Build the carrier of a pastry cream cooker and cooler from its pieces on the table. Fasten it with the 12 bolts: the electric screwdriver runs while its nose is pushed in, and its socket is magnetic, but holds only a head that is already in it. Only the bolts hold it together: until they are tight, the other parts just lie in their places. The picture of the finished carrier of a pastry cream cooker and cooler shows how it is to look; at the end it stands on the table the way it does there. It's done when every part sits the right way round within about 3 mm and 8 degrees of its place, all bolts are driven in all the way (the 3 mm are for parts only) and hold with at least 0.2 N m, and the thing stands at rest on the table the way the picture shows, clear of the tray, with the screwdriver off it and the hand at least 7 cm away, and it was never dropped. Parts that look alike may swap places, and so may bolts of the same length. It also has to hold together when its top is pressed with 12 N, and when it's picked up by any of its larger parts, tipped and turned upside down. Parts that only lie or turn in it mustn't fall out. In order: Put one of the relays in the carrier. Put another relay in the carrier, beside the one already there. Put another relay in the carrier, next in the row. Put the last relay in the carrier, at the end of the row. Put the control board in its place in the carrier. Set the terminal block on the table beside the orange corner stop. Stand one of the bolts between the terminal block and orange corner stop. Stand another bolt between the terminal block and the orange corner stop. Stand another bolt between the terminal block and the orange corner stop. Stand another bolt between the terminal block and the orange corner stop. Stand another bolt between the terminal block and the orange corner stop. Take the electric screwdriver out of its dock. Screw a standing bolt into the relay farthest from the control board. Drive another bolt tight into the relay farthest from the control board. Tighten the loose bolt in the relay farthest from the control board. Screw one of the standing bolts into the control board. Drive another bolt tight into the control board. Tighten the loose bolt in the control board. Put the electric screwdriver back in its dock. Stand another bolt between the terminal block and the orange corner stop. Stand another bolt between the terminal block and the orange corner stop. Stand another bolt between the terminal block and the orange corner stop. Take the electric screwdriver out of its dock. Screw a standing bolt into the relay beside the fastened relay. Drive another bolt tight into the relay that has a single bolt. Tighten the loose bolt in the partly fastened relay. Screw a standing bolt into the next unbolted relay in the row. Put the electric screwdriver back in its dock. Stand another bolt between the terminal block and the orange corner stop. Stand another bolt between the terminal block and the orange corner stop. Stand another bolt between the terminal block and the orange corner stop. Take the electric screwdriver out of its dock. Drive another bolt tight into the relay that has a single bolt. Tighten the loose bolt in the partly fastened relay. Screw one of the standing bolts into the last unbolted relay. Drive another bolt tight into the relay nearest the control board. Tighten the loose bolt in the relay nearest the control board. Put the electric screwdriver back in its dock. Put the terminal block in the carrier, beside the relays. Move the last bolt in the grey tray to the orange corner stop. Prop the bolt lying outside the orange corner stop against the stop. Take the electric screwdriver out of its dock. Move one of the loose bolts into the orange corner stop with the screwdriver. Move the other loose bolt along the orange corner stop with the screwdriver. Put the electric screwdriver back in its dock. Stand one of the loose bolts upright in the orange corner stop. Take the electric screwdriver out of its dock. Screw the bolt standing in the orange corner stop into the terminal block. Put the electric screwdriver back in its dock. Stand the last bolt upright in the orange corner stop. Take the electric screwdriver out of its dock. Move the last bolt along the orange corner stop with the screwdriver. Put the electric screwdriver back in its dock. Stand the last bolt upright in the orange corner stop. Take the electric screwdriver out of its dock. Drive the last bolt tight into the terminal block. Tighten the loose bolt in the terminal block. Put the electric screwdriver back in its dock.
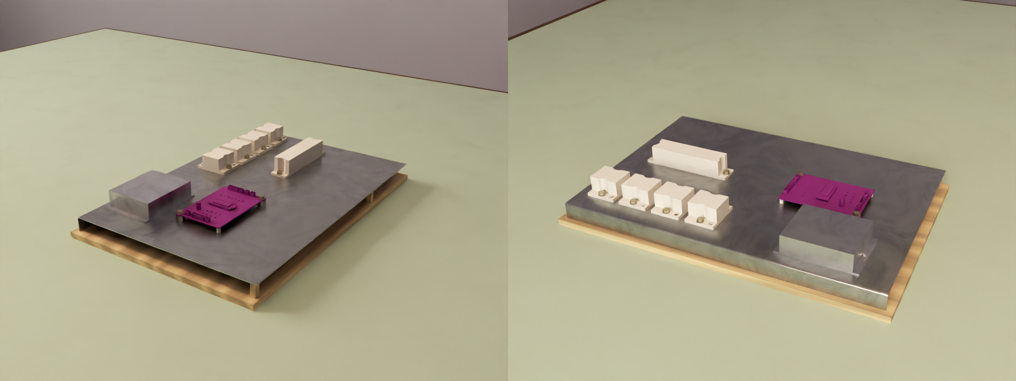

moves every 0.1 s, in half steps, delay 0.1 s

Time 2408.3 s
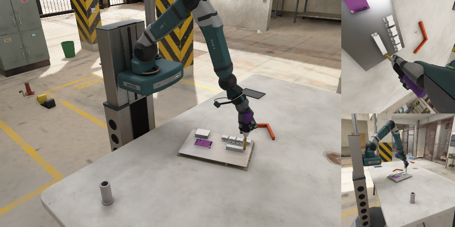C527 R583656508527551419552564557000t573591579i522553586m505545574e524528552

hold
R501500502
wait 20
R501498502
R501496502
R503496501
R501496502
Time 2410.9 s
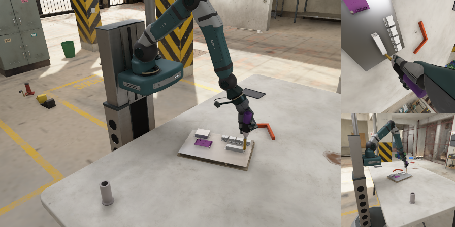C527 R583655508527551419552563557000t573591579i522553586m505545574e524528552

hold
R499498503
R499498503
hold
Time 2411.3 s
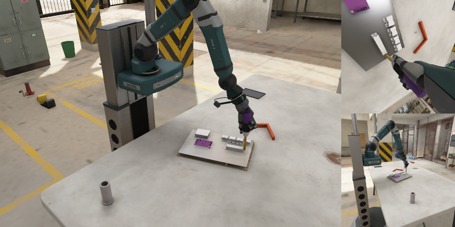C527 R583655508527551419552563557000t573591579i522553586m505545574e523528552

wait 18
R501500502
hold
R501500502
R501502504
hold
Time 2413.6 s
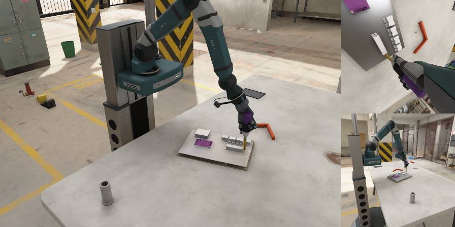C527 R583656508527551419552563557000t573591579i522553586m505545574e524528552

R501500502
hold
R501502502
hold
hold
Ri500497495
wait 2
Rm500501494
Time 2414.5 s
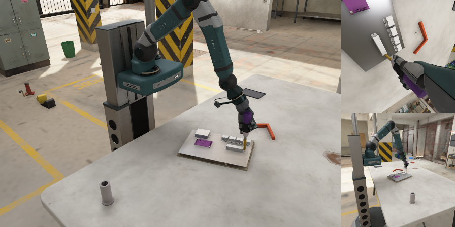C527 R583656508527552419551563558000t573591579i522552586m505544573e524529552

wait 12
R499498503500498500500
R501496504
R501494502
hold
hold
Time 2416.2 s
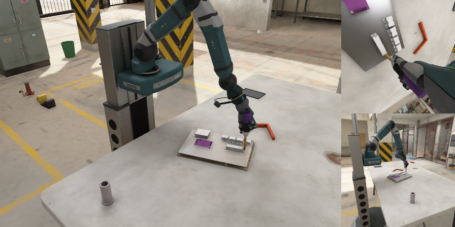C527 R583655508528551419551564558000t573591579i522552586m505545573e523528552

hold
R499498503
hold
hold
hold
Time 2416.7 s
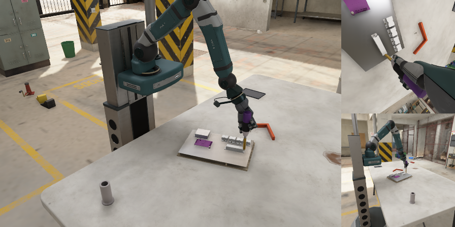C527 R582655508528551419551564558000t573591579i522552586m505545573e523528553

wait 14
R500500500
hold
hold
R501500502
R503502501
hold
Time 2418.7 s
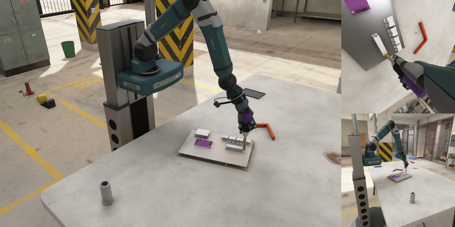C527 R582655508528551419551564558000t573591579i522552586m505545573e523528552

hold
hold
R499502503
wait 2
R500502500
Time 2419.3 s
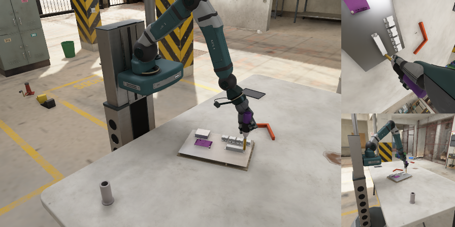C527 R583656508528551419551564558000t573591579i522552586m505544573e524528552

hold
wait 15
R498500501
R499498503
hold
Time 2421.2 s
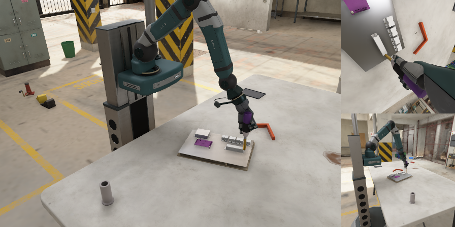C527 R583656508528552419551564558000t573591579i522552586m505544573e524528552

R501496502
R501494502
R501492502
R501486502
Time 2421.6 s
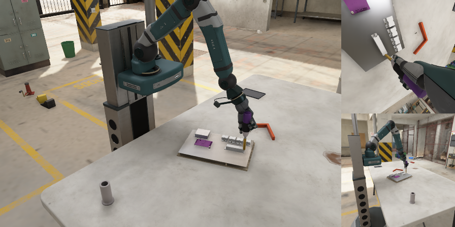C527 R583655508528551419551564558000t573591579i522552586m505544573e523528552

R501480502
R501478502
R501480502
hold
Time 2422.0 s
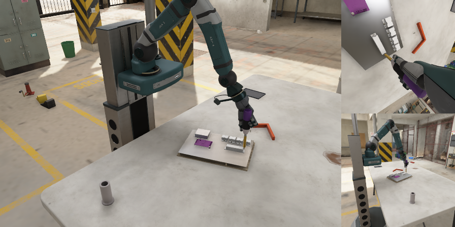C527 R583651508528551419551564558000t573591579i522552586m505544573e521525554

R500496500
hold
hold
hold
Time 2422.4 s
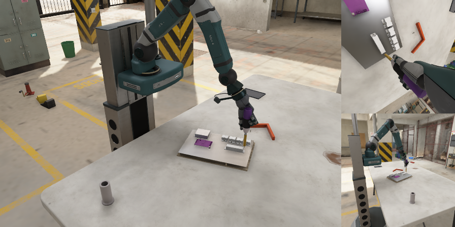C527 R583651508528551419551564558000t573591579i522552586m505544573e521525554

hold
hold
hold
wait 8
R508500499502502499500
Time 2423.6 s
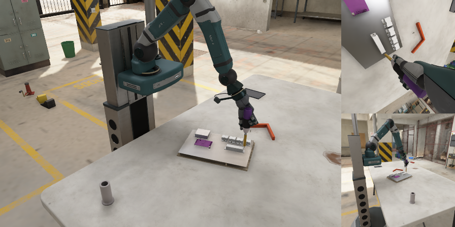C527 R583651508528551419551564558000t573591579i522552586m505544573e521525554

R518502491
R520508491502502499500
R513516495
R506512500
